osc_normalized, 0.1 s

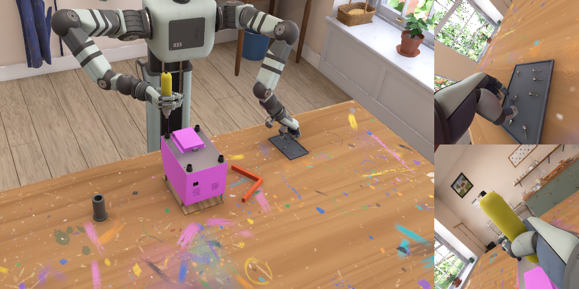R 543 -161 367, 29 96 4, 96 -29 1, 0, tips 11 44 99, 18 41 105, 3 37 103, -9 37 99. L 465 331 19, 2 5 -100, -40 -91 -5, 4, tips 14 -27 90, 15 -51 92, 6 -37 62, -9 -34 55. Base. Camera 1753 -579 1218, -71 32 -63, 37 93 7

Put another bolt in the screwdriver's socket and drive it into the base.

[0.000, 0.000, 0.000, 0.000, 0.000, 0.000, 0.99, 0.000, 0.000, -0.006, 0.000, 0.000, 0.000, 0.000, 0.000, 0.000, 0.000, 0.005, 0.006, -0.001, 0.000, -0.037, 0.000, 0.002, -0.007, 0.92, 0.000, 0.000, 0.000, 0.000, 0.000, 0.000, 0.000, 0.000, 0.000, 0.000, 0.000, 0.000, 0.000, 0.000, 0.000]
